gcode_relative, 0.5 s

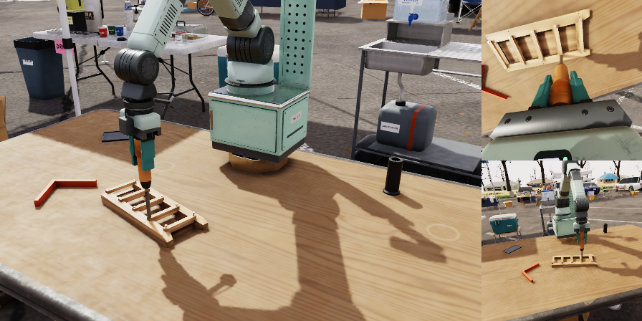R 512 -26 184, 4 -1 -100, 27 96 0, 34. Camera 1232 675 616, -78 -47 -40, -52 86 0

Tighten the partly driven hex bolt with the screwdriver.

G91 G1 X-0.4 Y-0.2 Z0.2 A0.0 B0.0 C0.0 S0.0
